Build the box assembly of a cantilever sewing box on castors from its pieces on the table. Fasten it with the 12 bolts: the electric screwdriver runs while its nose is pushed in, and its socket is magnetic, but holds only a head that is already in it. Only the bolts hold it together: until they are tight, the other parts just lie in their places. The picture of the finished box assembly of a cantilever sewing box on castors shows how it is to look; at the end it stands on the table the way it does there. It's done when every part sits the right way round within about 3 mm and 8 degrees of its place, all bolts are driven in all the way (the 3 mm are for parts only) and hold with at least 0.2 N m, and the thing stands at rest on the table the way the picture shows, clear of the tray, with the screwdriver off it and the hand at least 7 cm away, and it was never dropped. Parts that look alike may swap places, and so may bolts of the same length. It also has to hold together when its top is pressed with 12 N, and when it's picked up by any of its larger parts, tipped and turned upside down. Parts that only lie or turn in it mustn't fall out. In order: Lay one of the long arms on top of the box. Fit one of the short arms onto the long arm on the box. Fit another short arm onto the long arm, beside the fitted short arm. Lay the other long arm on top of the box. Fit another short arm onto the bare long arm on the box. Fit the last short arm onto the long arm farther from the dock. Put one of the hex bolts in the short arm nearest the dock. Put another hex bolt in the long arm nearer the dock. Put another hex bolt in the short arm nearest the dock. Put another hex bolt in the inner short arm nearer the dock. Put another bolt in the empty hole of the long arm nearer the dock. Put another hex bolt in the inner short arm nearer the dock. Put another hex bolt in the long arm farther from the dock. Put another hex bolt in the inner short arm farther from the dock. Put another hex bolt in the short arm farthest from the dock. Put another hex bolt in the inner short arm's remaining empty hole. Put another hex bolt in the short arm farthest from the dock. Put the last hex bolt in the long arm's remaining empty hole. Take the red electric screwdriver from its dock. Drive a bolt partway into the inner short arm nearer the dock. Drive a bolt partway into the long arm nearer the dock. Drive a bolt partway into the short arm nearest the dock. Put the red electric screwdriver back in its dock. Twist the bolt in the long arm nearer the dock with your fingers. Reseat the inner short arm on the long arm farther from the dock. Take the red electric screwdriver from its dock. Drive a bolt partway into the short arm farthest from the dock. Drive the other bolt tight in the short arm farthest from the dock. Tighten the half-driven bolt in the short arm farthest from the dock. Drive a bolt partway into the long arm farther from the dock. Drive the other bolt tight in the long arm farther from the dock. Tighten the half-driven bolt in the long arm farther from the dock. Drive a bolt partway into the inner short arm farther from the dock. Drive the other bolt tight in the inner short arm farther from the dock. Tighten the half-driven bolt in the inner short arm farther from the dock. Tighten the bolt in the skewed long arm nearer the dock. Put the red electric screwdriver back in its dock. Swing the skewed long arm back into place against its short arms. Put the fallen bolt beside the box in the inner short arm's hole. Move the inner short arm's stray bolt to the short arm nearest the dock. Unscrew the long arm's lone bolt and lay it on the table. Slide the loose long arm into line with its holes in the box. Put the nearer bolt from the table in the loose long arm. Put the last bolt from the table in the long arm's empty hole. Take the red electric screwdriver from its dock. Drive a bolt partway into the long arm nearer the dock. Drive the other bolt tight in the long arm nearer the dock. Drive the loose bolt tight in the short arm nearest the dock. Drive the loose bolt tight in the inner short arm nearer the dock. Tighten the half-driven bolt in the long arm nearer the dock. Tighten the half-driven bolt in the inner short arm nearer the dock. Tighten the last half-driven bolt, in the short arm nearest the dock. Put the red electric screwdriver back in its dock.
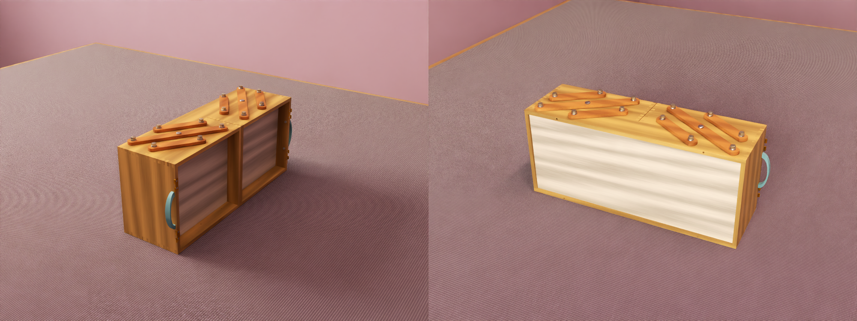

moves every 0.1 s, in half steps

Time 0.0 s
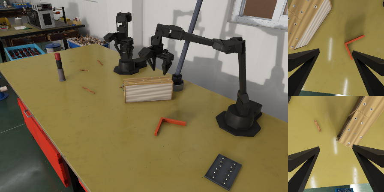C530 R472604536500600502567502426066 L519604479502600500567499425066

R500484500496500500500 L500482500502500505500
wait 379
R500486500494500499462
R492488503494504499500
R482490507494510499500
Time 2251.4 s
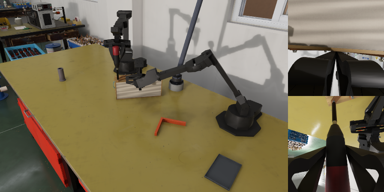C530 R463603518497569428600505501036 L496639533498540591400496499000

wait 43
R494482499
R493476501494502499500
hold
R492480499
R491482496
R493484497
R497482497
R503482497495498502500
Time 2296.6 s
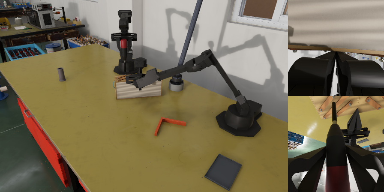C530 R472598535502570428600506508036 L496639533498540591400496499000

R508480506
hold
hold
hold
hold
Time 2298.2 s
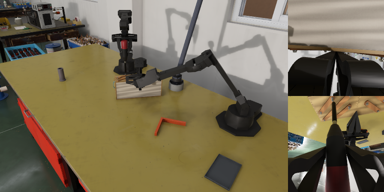C530 R473600536502570429599506508036 L496639533498540591400496499000

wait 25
R502470501
R497472501
R494472504
R489474504
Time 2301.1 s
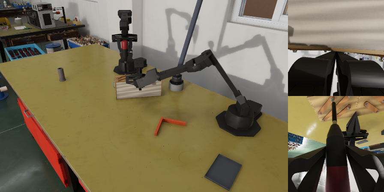C530 R473600536503570429599505509036 L496639533498540591400496499000

R489476504491502500500
R491478500
R496480500
R498480499
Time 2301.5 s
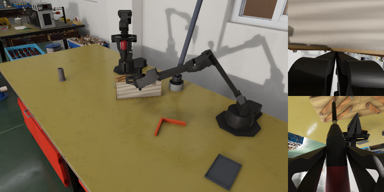C530 R472601536502570429599506509036 L496639533498540591400496499000

R498480499
R498480499
R498480499
R498480499
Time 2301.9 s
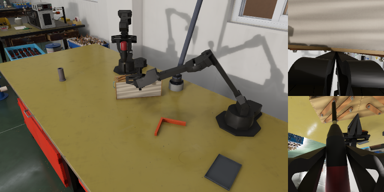C530 R472602536502570429599506509036 L496639533498540591400496499000

R498480499
hold
R498478499
hold
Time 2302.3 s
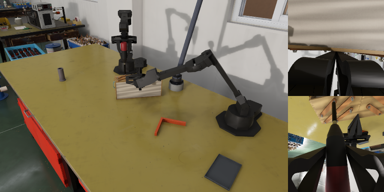C530 R472602536502570428599506509036 L496639533498540591400496499000

hold
hold
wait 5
R498470499
R499462497489500500500
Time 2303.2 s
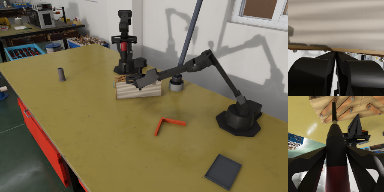C530 R472602536502570428599506509036 L496639533498540591400496499000

R500456496
R501450492
R505446489
R506448487
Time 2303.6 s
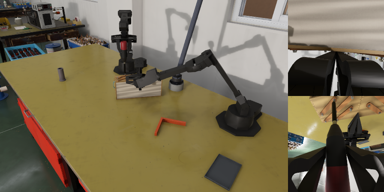C530 R472601536502569428599506508036 L496639533498540591400496499000

R508454488
hold
R508466492492498499500
R506468492
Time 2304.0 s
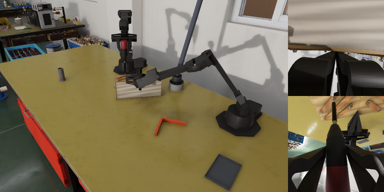C530 R472599536502569428599506508036 L496639533498540591400496499000

R506468492
hold
hold
hold
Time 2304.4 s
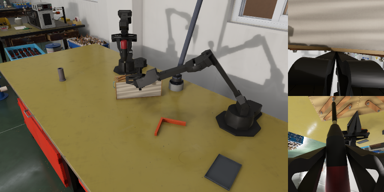C530 R472600536502569428599506508036 L496639533498540591400496499000

hold
hold
hold
hold
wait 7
